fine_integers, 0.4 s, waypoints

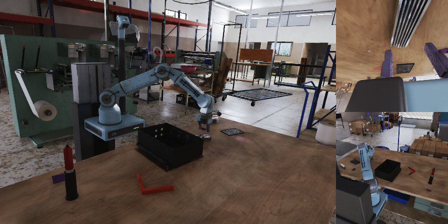R 623 361 80, 4 20 -98, -99 17 0, 59. Base. Camera 1325 -753 559, -66 70 -28, 72 70 4
62324,36088,8049,-19204,22734,1986,5896,0,0,0

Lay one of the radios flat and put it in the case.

61200,35967,7951,-23921,18168,2463,5896,0,-1,0
